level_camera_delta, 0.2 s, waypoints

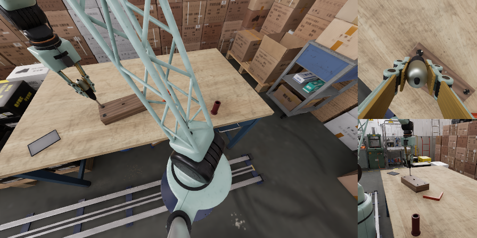R -503 451 504, -2 100 3, 51 -2 86, 35. Base. Camera 668, 0 82 57, 100 0 0

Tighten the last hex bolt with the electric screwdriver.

R496501492503500498488 B500500500
